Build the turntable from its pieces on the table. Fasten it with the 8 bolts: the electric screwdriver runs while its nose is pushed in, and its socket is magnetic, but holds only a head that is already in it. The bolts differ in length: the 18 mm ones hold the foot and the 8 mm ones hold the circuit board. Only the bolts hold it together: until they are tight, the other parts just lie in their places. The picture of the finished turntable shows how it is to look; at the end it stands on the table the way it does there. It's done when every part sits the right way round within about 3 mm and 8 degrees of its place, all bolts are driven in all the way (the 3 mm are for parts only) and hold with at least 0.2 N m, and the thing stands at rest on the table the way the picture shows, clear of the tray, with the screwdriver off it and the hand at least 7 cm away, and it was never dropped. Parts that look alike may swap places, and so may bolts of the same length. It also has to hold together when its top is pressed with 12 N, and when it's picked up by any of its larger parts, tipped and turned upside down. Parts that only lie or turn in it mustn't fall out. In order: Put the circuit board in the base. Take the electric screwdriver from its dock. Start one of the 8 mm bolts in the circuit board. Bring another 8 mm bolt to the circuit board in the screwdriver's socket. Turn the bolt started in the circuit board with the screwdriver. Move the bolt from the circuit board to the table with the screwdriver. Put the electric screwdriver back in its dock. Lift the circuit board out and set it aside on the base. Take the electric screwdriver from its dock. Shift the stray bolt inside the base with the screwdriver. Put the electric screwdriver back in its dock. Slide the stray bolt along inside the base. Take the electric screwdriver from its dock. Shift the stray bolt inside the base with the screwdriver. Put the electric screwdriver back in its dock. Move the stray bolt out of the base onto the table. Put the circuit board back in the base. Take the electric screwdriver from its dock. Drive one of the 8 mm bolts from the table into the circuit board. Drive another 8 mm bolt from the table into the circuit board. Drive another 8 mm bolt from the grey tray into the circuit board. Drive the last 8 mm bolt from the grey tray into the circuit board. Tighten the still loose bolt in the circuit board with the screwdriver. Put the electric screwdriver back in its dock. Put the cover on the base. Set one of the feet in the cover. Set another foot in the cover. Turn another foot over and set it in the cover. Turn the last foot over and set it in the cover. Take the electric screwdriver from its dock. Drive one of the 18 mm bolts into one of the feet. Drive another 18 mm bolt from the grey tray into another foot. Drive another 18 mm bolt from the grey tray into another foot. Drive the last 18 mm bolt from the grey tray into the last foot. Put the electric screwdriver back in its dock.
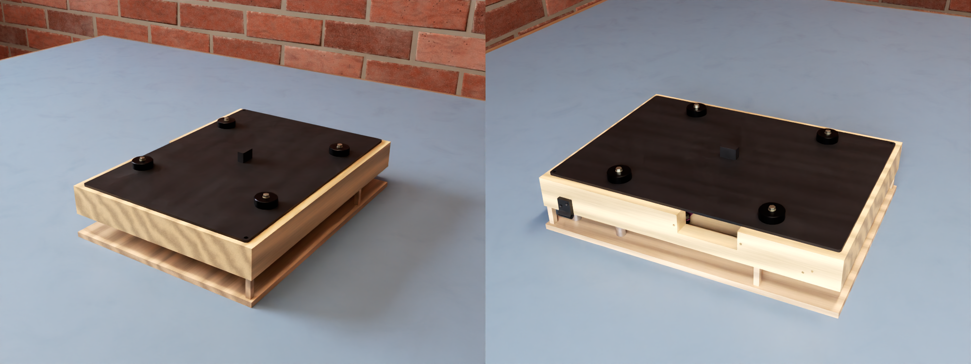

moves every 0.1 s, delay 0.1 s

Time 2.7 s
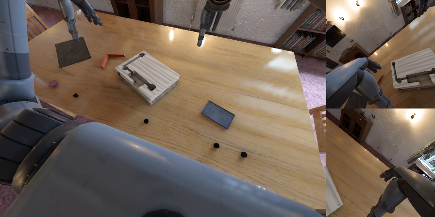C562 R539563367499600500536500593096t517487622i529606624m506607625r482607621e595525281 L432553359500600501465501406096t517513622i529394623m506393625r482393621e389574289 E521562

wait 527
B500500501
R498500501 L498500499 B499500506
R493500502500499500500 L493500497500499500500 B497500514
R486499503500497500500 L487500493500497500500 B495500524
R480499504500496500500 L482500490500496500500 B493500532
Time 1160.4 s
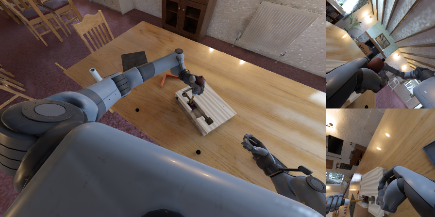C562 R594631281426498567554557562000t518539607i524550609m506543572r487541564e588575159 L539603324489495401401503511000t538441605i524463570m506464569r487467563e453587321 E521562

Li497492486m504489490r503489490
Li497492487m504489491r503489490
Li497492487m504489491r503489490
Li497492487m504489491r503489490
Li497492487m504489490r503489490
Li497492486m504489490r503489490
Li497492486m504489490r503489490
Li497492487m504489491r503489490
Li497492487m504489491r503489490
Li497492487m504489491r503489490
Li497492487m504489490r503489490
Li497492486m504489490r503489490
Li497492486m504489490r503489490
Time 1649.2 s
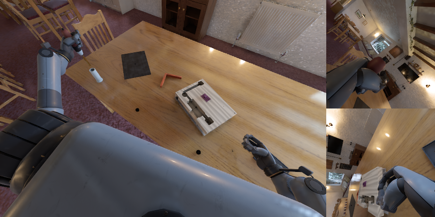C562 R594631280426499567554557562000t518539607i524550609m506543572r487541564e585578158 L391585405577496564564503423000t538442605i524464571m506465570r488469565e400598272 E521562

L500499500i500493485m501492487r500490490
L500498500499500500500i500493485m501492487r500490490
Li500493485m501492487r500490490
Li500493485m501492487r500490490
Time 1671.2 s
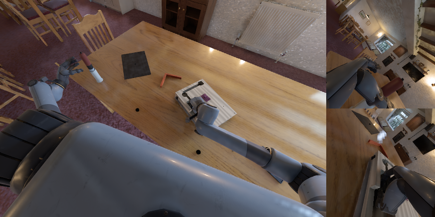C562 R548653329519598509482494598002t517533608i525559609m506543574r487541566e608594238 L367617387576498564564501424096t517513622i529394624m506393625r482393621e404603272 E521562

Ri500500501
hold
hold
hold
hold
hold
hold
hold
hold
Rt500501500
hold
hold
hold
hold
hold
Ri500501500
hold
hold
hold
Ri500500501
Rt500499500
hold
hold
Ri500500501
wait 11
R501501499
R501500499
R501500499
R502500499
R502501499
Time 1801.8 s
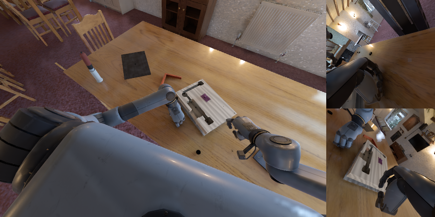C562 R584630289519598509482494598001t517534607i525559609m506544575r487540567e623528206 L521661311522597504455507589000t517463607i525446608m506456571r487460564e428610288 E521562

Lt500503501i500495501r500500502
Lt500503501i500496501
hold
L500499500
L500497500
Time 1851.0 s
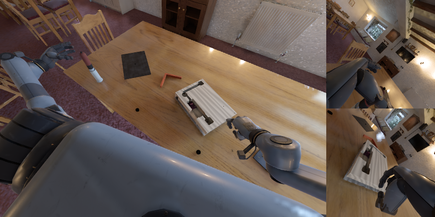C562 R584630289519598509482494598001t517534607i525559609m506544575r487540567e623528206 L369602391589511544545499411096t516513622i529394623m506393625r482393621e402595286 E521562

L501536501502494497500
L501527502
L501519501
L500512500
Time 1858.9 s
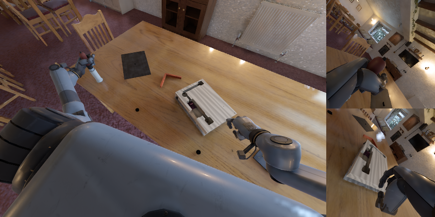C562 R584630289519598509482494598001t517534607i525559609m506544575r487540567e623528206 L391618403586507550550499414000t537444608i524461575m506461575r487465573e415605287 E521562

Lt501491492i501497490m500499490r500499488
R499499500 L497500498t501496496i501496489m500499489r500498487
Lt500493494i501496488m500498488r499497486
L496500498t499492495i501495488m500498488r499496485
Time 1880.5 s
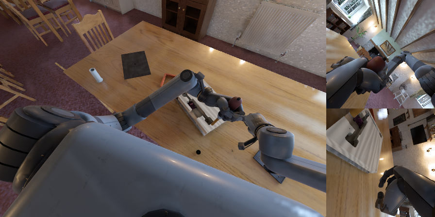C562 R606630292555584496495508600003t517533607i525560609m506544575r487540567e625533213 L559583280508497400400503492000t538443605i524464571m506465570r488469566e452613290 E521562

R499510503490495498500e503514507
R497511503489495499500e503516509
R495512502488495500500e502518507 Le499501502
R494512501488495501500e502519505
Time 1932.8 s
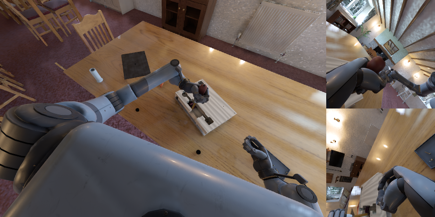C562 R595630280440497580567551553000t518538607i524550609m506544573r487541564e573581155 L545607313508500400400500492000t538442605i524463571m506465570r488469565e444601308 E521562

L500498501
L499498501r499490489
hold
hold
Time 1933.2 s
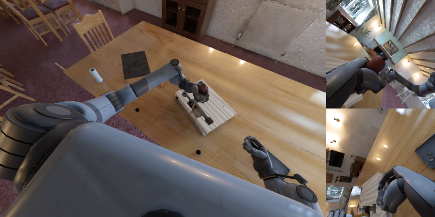C562 R595630280440497580567551553000t518538607i524550609m506544573r487541564e573581154 L545606313508499400400501492000t538442605i524463571m506465570r488469565e444601308 E521562

hold
L499499500
hold
hold
hold
hold
hold
hold
hold
hold
hold
hold
hold
hold
hold
hold
hold
hold
hold
hold
hold
hold
hold
hold
hold
hold
hold
hold
hold
hold
hold
hold
hold
Li501492485
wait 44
Lr499490490
hold
hold
hold
hold
hold
hold
hold
hold
hold
hold
hold
hold
hold
hold
hold
hold
hold
Lr499490489
hold
hold
hold
hold
hold
hold
hold
hold
hold
hold
hold
hold
hold
hold
hold
hold
hold
hold
hold
hold
hold
hold
hold
hold
hold
hold
hold
hold
Lr499490490
Li501492486
hold
hold
hold
hold
hold
hold
hold
hold
hold
hold
hold
hold
hold
hold
hold
Lr499490489
hold
hold
hold
hold
hold
hold
hold
hold
hold
hold
hold
hold
hold
hold
hold
hold
hold
hold
hold
hold
hold
hold
hold
hold
hold
hold
hold
hold
hold
hold
Li501492485
hold
hold
hold
hold
hold
Lr499490490
hold
hold
hold
L499499499
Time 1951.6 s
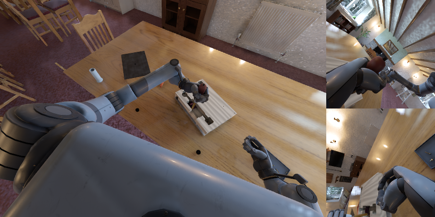C562 R595630280440497580567551553000t518538607i524550609m506544573r487541564e573581154 L545606313508499400400501492000t538442605i524464571m506465570r488469565e444601308 E521562

hold
L499499499
hold
hold
hold
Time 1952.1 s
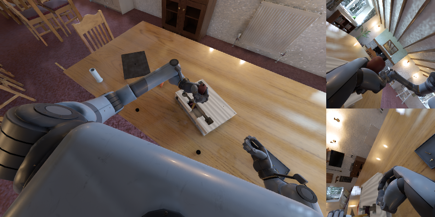C562 R595630280440497580567551553000t518538607i524550609m506544573r487541564e573581154 L544606313508499400400501492000t538442605i524464571m506465570r488469565e443601308 E521562

hold
hold
hold
hold
hold
hold
hold
hold
hold
hold
hold
Lr499490489
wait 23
Lr499490490
hold
hold
hold
hold
hold
hold
hold
hold
Li501492486
hold
hold
hold
hold
hold
hold
hold
hold
hold
hold
hold
hold
Lr499490489
hold
hold
hold
hold
hold
hold
hold
hold
hold
hold
hold
hold
hold
hold
hold
hold
hold
hold
hold
hold
L499500500
L499501500
hold
hold
L499500500
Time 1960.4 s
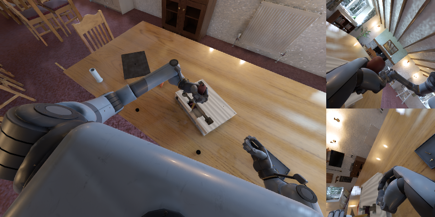C562 R595630280440497580567551553000t518538607i524550609m506544573r487541564e573581154 L544606313508499400400501492000t538442605i524464571m506465570r488469565e443601308 E521562

hold
L500500500
Lr499490490
hold
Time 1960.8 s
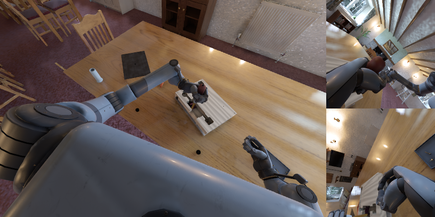C562 R595630280440497580567551553000t518538607i524550609m506544573r487541564e573581154 L544607313508499400400501492000t538442605i524464571m506465570r488469565e443601308 E521562

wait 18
Lr499490489
hold
Li501492485
hold
hold
hold
hold
hold
hold
hold
hold
hold
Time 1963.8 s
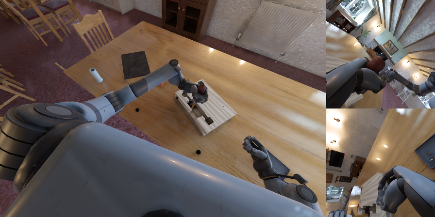C562 R595630280440497580567551553000t518538607i524550609m506544573r487541564e573581154 L544607313508499400400501492000t538442605i524464571m506465570r488469565e443601308 E521562

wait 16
Lr499490490
hold
hold
hold
hold
hold
hold
hold
hold
hold
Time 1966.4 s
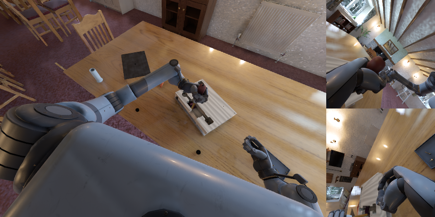C562 R595630280440497580567551553000t518538607i524550609m506544573r487541564e573581154 L544607313508499400400501492000t538442605i524464571m506465570r488469565e443601308 E521562

hold
hold
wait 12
Lm501492488
hold
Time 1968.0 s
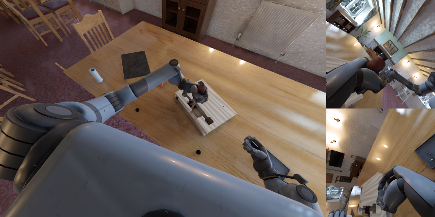C562 R595630280440497580567551553000t518538607i524550609m506544573r487541564e573581154 L544607313508499400400501492000t538442605i524464571m506465570r488469565e443601308 E521562

hold
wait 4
L501499499i501492486
hold
L501499499
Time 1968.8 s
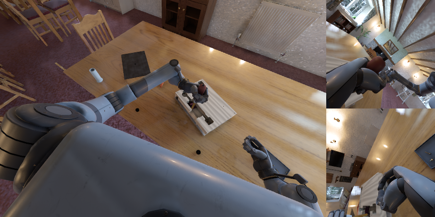C562 R595630280440497580567551553000t518538607i524550609m506544573r487541564e573581154 L544607313508499400400501492000t538442605i524464571m506465570r488469565e443601308 E521562

hold
L501500500
L501500500
L501499499
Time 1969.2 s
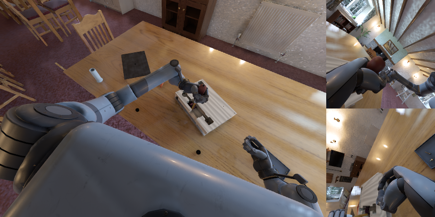C562 R595630280440497580567551553000t518538607i524550609m506544573r487541564e573581154 L545607313508499400400501492000t538442605i524464571m506465570r488469565e444601308 E521562

L501499499
hold
hold
hold
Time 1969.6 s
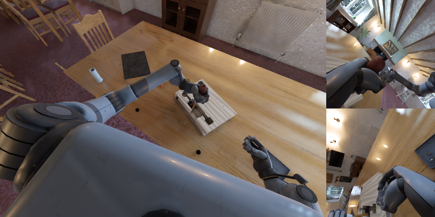C562 R595630280440497580567551553000t518538607i524550609m506544573r487541564e573581154 L545607312508499400400501492000t538442605i524464571m506465570r488469565e444601308 E521562

hold
hold
hold
hold
Lm501492487
hold
hold
hold
hold
hold
hold
hold
hold
hold
hold
hold
hold
hold
hold
hold
hold
hold
hold
hold
hold
hold
Lr499490489
hold
hold
hold
hold
hold
hold
hold
hold
hold
hold
hold
hold
hold
hold
hold
Li501492485r499490490
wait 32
Lm501492487
Lm501492487
Lm501492487
Lm501492487
hold
hold
hold
hold
hold
hold
hold
hold
hold
hold
hold
L499500500
hold
hold
hold
L499500500
L499501500
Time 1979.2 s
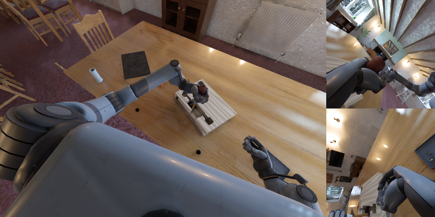C562 R595630280440497580567551553000t518538607i524550609m506544573r487541564e573581154 L545607313508499400400501492000t538442605i524464571m506465570r488469565e444601308 E521562

Li501492486
L500500500
hold
hold
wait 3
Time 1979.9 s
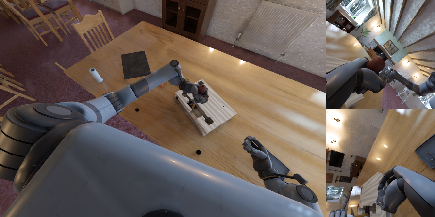C562 R595630280440497580567551553000t518538607i524550609m506544573r487541564e573581154 L545607313508499400400501492000t538442605i524464571m506465570r488469565e444601308 E521562

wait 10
Lm501493486
hold
hold
hold
Lm501492487
Lm501492487
Lm501492487
Lm501492487
Lm501492487
Lm501492487
Lm501492487
Lm501492487
Lm501492487
Lm501492487
Lm501492487
Lm501492487
Lm501492487
Lm501492487
Lm501492487
Lm501492487
Lm501492487
hold
hold
hold
Lm501492488
Lm501492488
Lm501492488
hold
hold
hold
hold
hold
hold
Lm501492487
Lm501492487
Lm501492487
hold
hold
hold
hold
hold
hold
hold
hold
hold
Lm501492487
Lm501492487
Lm501492487
Lm501492487
Lm501492487
Li501492485m501492487
Lm501492487
Lm501492487
Lm501492487
Lm501492487
Lm501492487
Lm501492487
Lm501492487
Lm501492487
Lm501492487
Lm501492487
Lm501492487
Lm501492487
Lm501492487
Lm501492487
Lm501492487
Lm501492487
Lm501492487
Lm501492487
Lm501492487
Lm501492487
Lm501492487
Lm501492487
Lm501492487
L501500499m501492487
L501501499m501492487
Lm501492487
L500502499m501492487
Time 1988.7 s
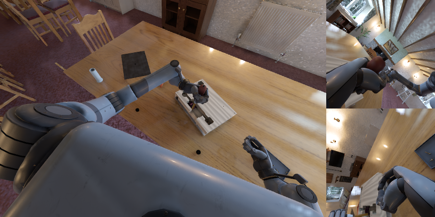C562 R595630280440497580567551553000t518538607i524550609m506544573r487541564e573581155 L545607312508500400400501492000t538442605i524464571m506465570r488469565e444601308 E521562

L500503499m501492487
L500503499m501492487
Lm501492487
Lm501492487
L500502500m501492487
Lm501492487
Lm501492487
Lm501492487
L500502500499500500500m501492487
Lm501492487
L500503500m501492487
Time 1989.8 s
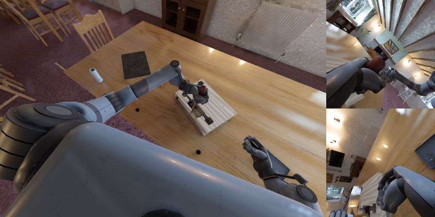C562 R595630280440497580567551553000t518538607i524550609m506544573r487541564e573581155 L545608312508500400400501492000t538442605i524464571m506465570r488469565e444602308 E521562

Lm501492487
L500503500499500500500m501492487
Lm501492487
L499503500m501492487
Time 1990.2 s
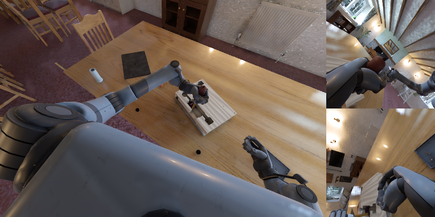C562 R595630280440497580567551553000t518538607i524550609m506544573r487541564e573581155 L545608312509501400400501491000t538442605i524464571m506465570r488469565e444602308 E521562

Lm501492487
Lm501492487
L500503499m501492487
Lm501492487
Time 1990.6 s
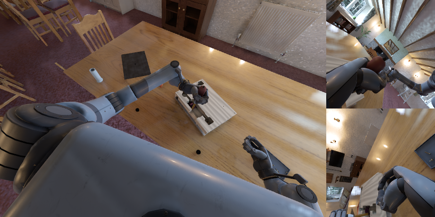C562 R595630280440497580567551553000t518538607i524550609m506544573r487541564e573581155 L545608312509501400400501491000t538442605i524464571m506465570r488469565e444602308 E521562

L500502499m501492487
Lm501492487
L500501500m501492487
Lm501492487
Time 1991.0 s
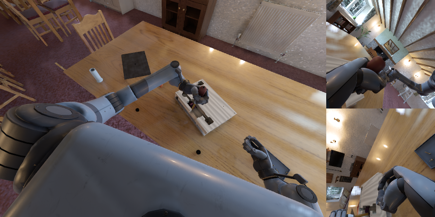C562 R595630280440497580567551553000t518538607i524550609m506544573r487541564e573581155 L545608312509501400400501491000t538442605i524464571m506465570r488469565e444602308 E521562

Lm501492487
Lm501492487
Lm501492487
Lm501492487
Lm501492487
Lm501492487
Lm501492487
Lm501492487
Lm501492487
Lm501492487
Lm501492487
Lm501492487
Lm501492487
Lm501492487
Lm501492487
Lm501492487
Lm501492487
Lm501492487
Lm501492487
Li501492486m501492487
Lm501492487
Lm501492487
Lm501492487
Lm501492487
Lm501492487
Lm501492487
Lm501492487
Lm501492487
Lm501492487
Lm501492487
Lm501492487
Lm501492487
Lm501492487
Lm501492487
Lm501492487
Lm501492487
Lm501492487
Lm501492487
Lm501492487
Lm501492487
Lm501492487
Lm501492487
Lm501492487
Lm501492487
Lm501492487
Lm501492487
Lm501492487
Lm501492487
Lm501492487
Lm501492487
Lm501492487
Lm501492487
Lm501492487
Lm501492487
Lm501492487
Lm501492487
Lm501492487
Lm501492487
Lm501492487
Lm501492487
Lm501492487
Lm501492487
Lm501492487
Lm501492487
Lm501492487
Lm501492487
Lm501492487
Lm501492487
Lm501492487
Lm501492487
Lm501492487
Lm501492487
Lm501492487
Lm501492487
Lm501492487
Lm501492487
Lm501492487
Lm501492487
Lm501492487
Lm501492487
Lm501492487
Li501492485m501492487
Lm501492487
Lm501492487
Lm501492487
Lm501492487
Lm501492487
Lm501492487
Lm501492487
Lm501492487
L499501500m501492487
L499500501m501492487
L499497502m501492487
L500492502m501492487
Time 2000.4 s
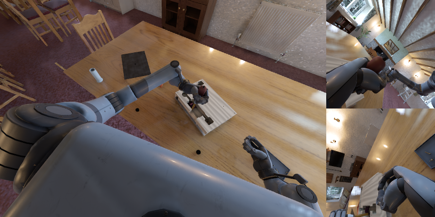C562 R595630280440497580567551553000t518538607i524550609m506544573r487541564e573581155 L545608312509501400400501491000t538442605i524464571m506465570r488469565e444602308 E521562

L501483502m501492487
L501476501m501492487
L498473501m501492487e493492507
L493471502m501492487
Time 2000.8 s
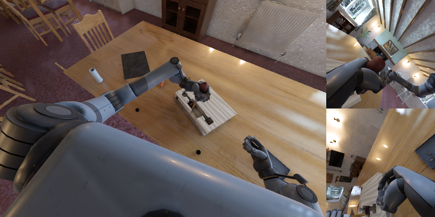C562 R595630280440497580567551553000t518538607i524550609m506544573r487541564e573581154 L545600313508499400400501492000t538442605i524464571m506465570r488469565e442600309 E521562

L484474506m501492487
L473481511m501492487
L463488515m501492487
L456492517m501492487
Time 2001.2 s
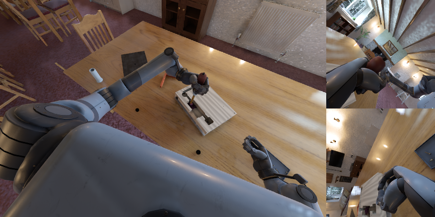C562 R595630280440497580567551553000t518538607i524550609m506544573r487541564e573581154 L536591316509499400400500491000t538442605i524464571m506465570r488469565e433597310 E521562

L453494517m501492487
L452495516m501492487e472490496
L452494517m501492487
L452493518m501492488
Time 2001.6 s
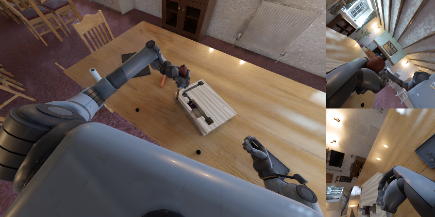C562 R595630280440497580567551553000t518538607i524550609m506544573r487541564e573581154 L516588324509499400400500491000t538442605i524464571m506465570r488469565e421593307 E521562

L453494518m501492488
L454494519m501492487
L457494518m501492487
L459495515m501492487e485488499
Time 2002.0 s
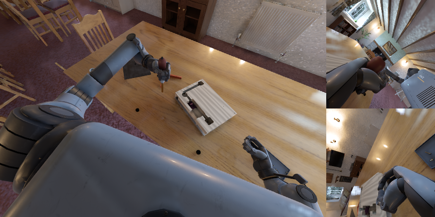C562 R595630280440497580567551553000t518538607i524550609m506544573r487541564e573581154 L495585332509499400400500491000t538442605i524463571m506465570r488469565e413589306 E521562

L468496510m501492488
L479497507m501492488
L489498505m501492488
L496499502m501492487
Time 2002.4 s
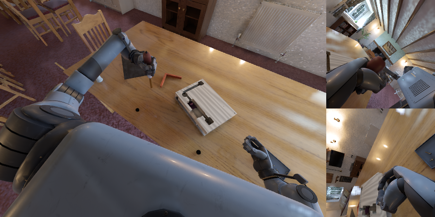C562 R595630280440497580567551553000t518538607i524550609m506544573r487541564e573580154 L483584336509499400400500491000t538442605i524463571m506465570r488469565e409586305 E521562

Lm501492487
Lm501492487
Lm501492488
Lm501492488
Lm501492487
Lm501492487
R499500500499499500500 Lm501492487
